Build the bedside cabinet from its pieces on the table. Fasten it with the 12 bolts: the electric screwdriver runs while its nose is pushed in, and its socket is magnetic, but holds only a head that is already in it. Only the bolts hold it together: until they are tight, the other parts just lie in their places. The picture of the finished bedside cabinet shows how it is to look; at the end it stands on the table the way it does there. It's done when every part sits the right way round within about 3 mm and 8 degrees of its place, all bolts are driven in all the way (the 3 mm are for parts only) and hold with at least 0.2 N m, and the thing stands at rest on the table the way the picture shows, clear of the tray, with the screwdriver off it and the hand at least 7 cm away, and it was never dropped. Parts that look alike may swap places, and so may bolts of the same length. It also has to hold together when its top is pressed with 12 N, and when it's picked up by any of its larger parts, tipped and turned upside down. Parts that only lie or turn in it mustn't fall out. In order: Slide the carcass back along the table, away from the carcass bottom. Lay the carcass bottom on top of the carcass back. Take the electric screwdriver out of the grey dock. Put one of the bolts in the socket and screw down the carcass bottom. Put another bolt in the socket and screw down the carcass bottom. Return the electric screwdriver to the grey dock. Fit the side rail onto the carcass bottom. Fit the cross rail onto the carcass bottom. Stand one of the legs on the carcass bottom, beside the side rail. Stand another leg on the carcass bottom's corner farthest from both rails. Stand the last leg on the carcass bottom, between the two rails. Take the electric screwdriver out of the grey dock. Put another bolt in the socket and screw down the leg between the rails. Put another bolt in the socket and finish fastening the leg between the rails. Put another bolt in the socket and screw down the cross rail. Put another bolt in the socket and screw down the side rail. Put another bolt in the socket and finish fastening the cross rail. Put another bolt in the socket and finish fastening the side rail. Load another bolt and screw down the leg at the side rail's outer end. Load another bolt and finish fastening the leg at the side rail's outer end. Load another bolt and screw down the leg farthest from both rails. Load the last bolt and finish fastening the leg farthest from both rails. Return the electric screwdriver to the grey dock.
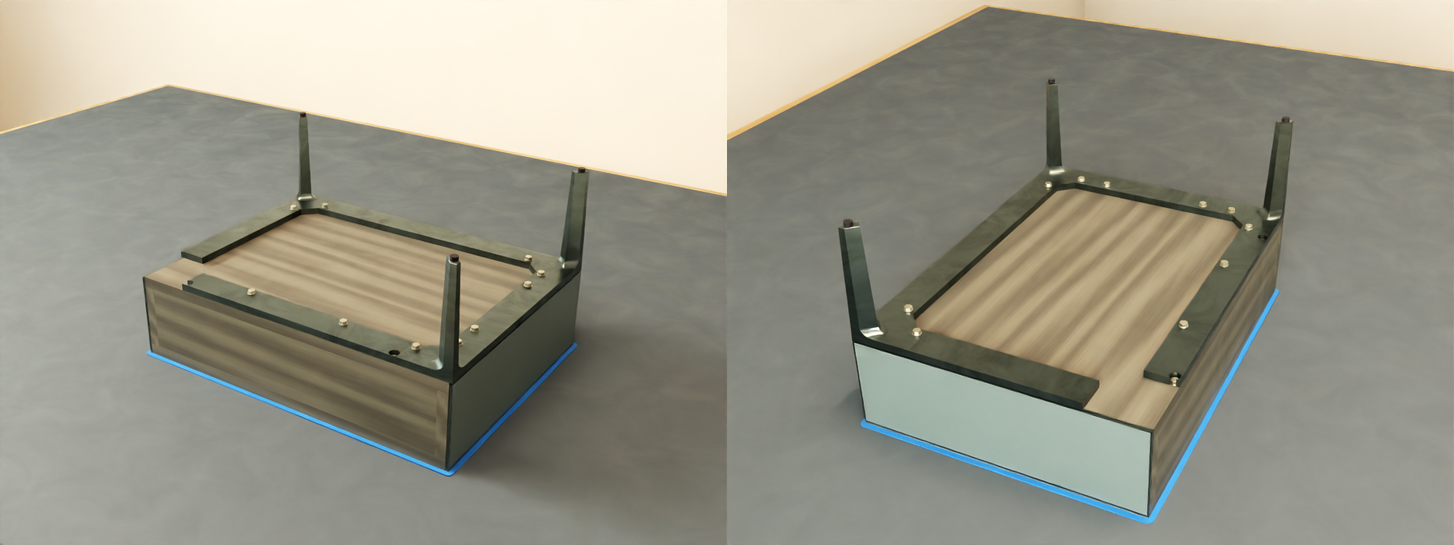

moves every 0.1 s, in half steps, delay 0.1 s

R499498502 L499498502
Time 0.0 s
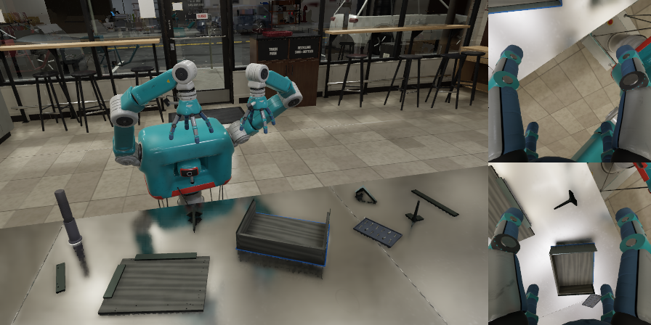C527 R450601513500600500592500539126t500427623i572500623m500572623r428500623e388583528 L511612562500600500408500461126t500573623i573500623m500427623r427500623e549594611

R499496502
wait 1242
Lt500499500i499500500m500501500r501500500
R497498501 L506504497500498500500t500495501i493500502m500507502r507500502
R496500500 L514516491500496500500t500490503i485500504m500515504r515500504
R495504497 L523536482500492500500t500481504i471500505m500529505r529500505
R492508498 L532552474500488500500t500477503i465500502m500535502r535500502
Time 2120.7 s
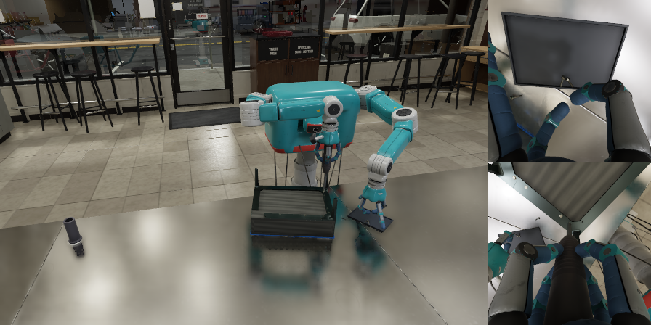C527 R577639530501600502518498598025t500481622i518500622m500519622r481500622e505591538 L617685503499600500600501509008t500511611i596500609m500490611r404500609e660612558

Ri467502477m497464473r534502476
Ri467502477m497464473r534502476
Ri467502477m497464473r534502476
Ri467502476m497464473r534502475
Ri467502476m497464472r534502475
R499492502i467502477m497464473r534502476
R501488503i467502477m497464473r534502476
R501484503i467502477m497464473r534502476
Ri467502476m497464472r534502475
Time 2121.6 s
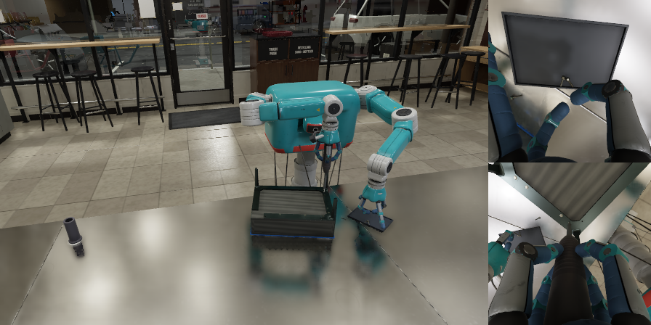C527 R577638530501600501518498598025t500481622i518500622m500519622r481500622e505591538 L617685503499600500600501509008t500511611i596500609m500490611r404500609e660611558

R499492502i467502476m497464472r534502475
Ri467502477m497464473r534502476
Ri467502477m497464473r534502476
Ri467502477m497464473r534502476
Ri467502476m497464472r534502475
Ri467502476m497464472r534502475
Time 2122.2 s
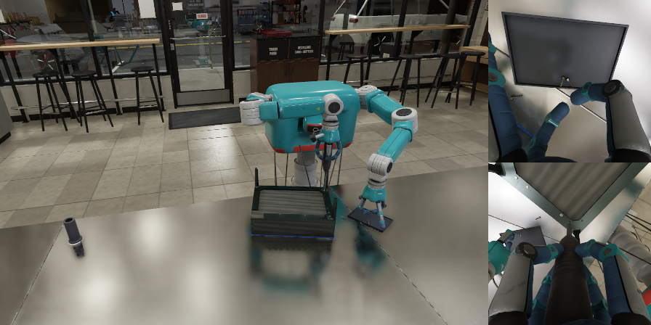C527 R577637530501600502518498598025t500481622i518500622m500519622r481500622e505591538 L617685503499600500600501509008t500511611i596500609m500490611r404500609e660611558

Ri467502476m497464472r534502475
Ri467502477m497464473r534502476
Ri467502477m497464473r534502476
Ri467502476m497464472r534502475
Ri467502476m497464472r534502475
Ri467502476m497464472r534502475
Ri467502477m497464473r534502476
Ri467502477m497464473r534502476
Ri467502476m497464472r534502475
Ri467502476m497464472r534502475
Ri467502476m497464472r534502475
Ri467502477m497464473r534502476
Ri467502477m498464473r534502476
Ri467502476m498464472r534502475
Ri467502476m498464472r534502475
Ri467502476m498464472r534502475
Ri467502476m498464472r534502475
Ri467502476m498464472r534502475
Ri467502476m498464472r534502475
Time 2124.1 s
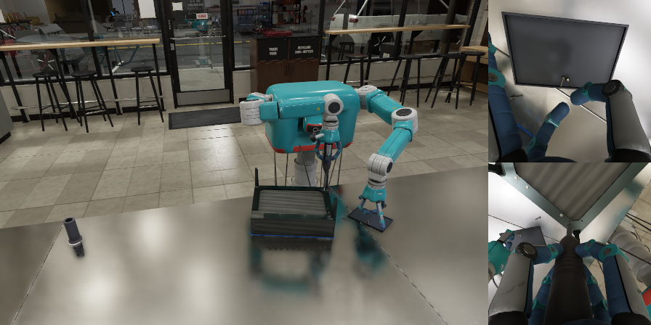C527 R577637530501600502518498598025t500481622i518500622m500519622r481500622e505591538 L617685503499600500600501509008t500511611i596500609m500490611r404500609e660611558

Ri467502476m498464472r534502475
R498500504i467502476m498464472r534502475
R498504504i467502476m498464472r534502475
Ri467502476m498464472r534502475
R501498503i467502476m498464472r534502475
R501498503i467502476m498464472r534502475
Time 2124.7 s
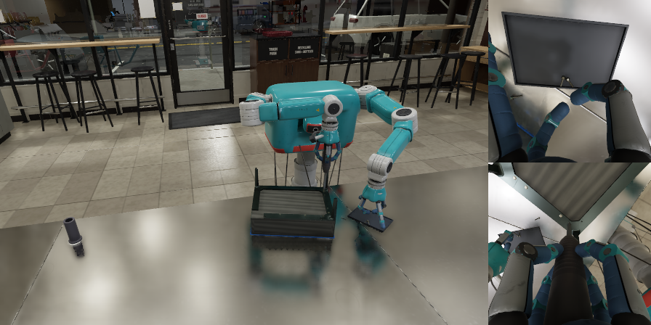C527 R577638530501600502518498598025t500481622i518500622m500519622r481500622e505591538 L617685503499600500600501509008t500511611i596500609m500490611r404500609e660611558

R499500502i467502476m498464472r534502475
R499500502i467503476m498464472r534502475
R499500502i467503476m498464472r534502475
R499500502i467503476m498464472r534502475
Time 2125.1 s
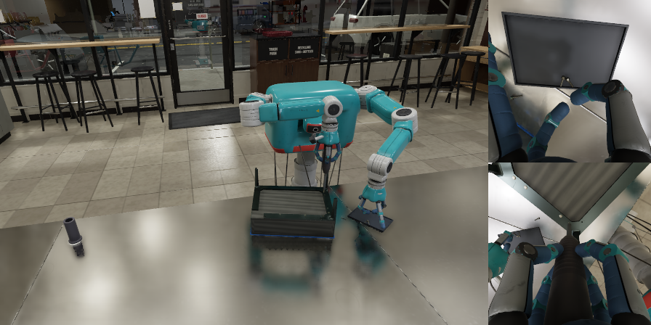C527 R577639530501600502518498598025t500481622i518500622m500519622r481500622e505592538 L617685503499600500600501509008t500511611i596500609m500490611r404500609e660611558

R499502502i467503476m498464472r534502475
R501504503i467503476m498464472r534502475
R501504503i467503476m498464472r534502475
R499502502i467503476m498464472r534502475
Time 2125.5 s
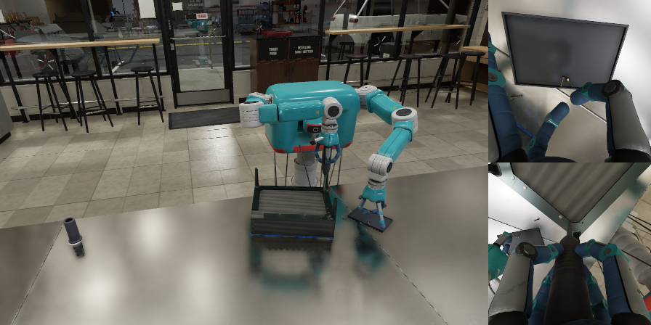C527 R577641530501600502518498598025t500481622i518500622m500519622r481500622e505593538 L617685503499600500600501509008t500511611i596500609m500490611r404500609e660611558

R499500502i467503476m498464473r534502476
Ri467503476m497464473r534502475
R499496502i467503476m497464473r534502475
Ri467503476m497464473r534502475
Ri467503476m498464472r534502475
Ri467503476m498464472r534502475
Ri467503476m498464472r534502475
Ri467503477m498464473r534502476
Ri467503476m498464473r534502475
Ri467503476m498464472r534502475
Ri467503476m498464472r534502475
Ri467503476m498464472r534502475
Ri467503476m498464473r534502475
R501500503i467503476m498464473r534502475
R501506503i467503476m498464472r534502475
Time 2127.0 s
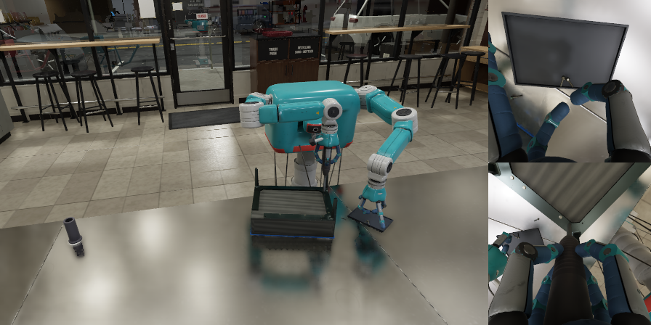C527 R577641530501600502518498598025t500481622i518500622m500519622r481500622e504593538 L617685503499600500600501509008t500511611i596500609m500490611r404500609e660611558

R501508503i467503476m498464473r534502476
R499508502i467503476m498464473r534502475
R499508502i467503476m497464473r534502475
Ri467503476m497464473r534502475
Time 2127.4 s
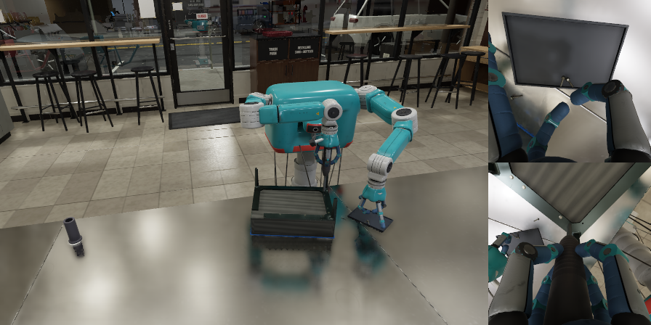C527 R577642530501600501518498598025t500481622i518500622m500519622r481500622e505593538 L617685503499600500600501509008t500511611i596500609m500490611r404500609e660611558

Ri467503476m497464473r534502475
Ri467503476m497464473r534502475
Ri467503476m498464473r534502475e502524496
R499508502i467503476m497464473r534502475
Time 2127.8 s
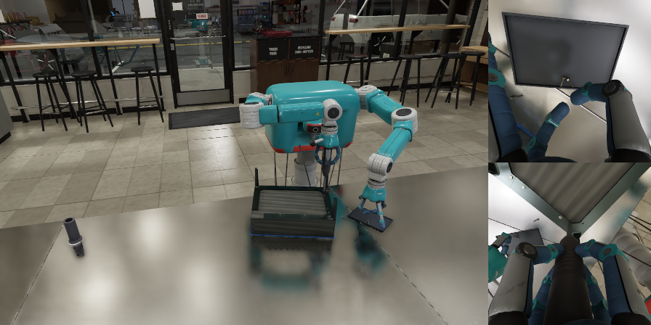C527 R577642530501600501518499598025t500481622i518500622m500519622r481500622e505595538 L617685503499600500600501509008t500511611i596500609m500490611r404500609e660612558

R499510502i467503476m498464473r534502475
R499508502i467503476m497464474r534503476
R499510502i467503476m497464474r534503476
R499510502i467503476m498464473r534503475
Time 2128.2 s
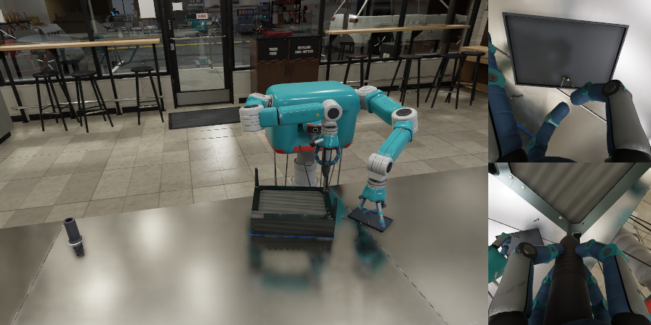C527 R577642530501600501518499598025t500481622i518500622m500519622r481500622e505596538 L617685503499600500600501509008t500511611i596500609m500490611r404500609e660612558

R499512502i467503476m497464473r534503475
Ri467503477m498464474r534503476
Ri467503477m498464474r534503476
Ri467503476m498464474r534503476
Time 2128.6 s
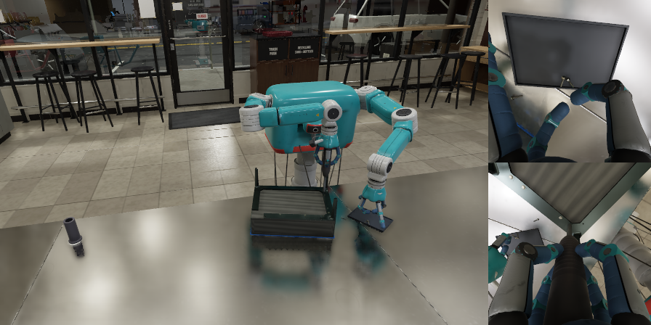C527 R577642530501600501518499598025t500481622i518500622m500519622r481500622e505596538 L617685503499600500600501509008t500511611i596500609m500490611r404500609e660612558

Ri467503476m498464474r534503476
Ri467503476m498464474r534503476
Ri467503477m498464474r534503476
Ri467503477m498464474r534503476
